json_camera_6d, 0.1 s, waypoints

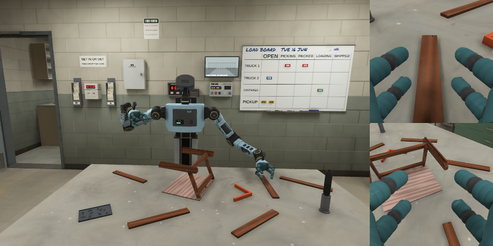R -291 -11 1463, 62 46 -63, -75 12 -65, 46, tips 19 -31 131, 19 31 131, -19 31 131, -19 -31 131. L 511 324 1367, -7 41 -91, -100 -1 7, 46, tips 19 31 131, 19 -31 131, -19 -31 131, -19 31 131. Base. Camera 625, 0 -98 -18
{"right": {"position": [-0.291, -0.011, 1.463], "rotation": [0.228, -0.878, -0.421, -0.749, 0.118, -0.652], "gripper": 0.046, "thumb": [0.019, -0.031, 0.131], "index": [0.019, 0.031, 0.131], "middle": [-0.019, 0.031, 0.131], "ring": [-0.019, -0.031, 0.131]}, "left": {"position": [0.511, 0.324, 1.367], "rotation": [-0.019, -0.911, -0.411, -0.997, -0.011, 0.072], "gripper": 0.046, "thumb": [0.019, 0.031, 0.131], "index": [0.019, -0.031, 0.131], "middle": [-0.019, -0.031, 0.131], "ring": [-0.019, 0.031, 0.131]}, "base": [0.000, 0.000, 0.000]}

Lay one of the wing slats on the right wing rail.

{"right": {"position": [-0.290, -0.010, 1.463], "rotation": [0.232, -0.881, -0.413, -0.752, 0.107, -0.650], "gripper": 0.046, "thumb": [0.019, -0.031, 0.131], "index": [0.019, 0.031, 0.131], "middle": [-0.019, 0.031, 0.131], "ring": [-0.019, -0.031, 0.131]}, "left": {"position": [0.511, 0.326, 1.367], "rotation": [-0.018, -0.912, -0.410, -0.997, -0.015, 0.077], "gripper": 0.046, "thumb": [0.019, 0.032, 0.131], "index": [0.019, -0.031, 0.131], "middle": [-0.019, -0.031, 0.131], "ring": [-0.019, 0.031, 0.131]}, "base": [0.000, 0.000, 0.000]}
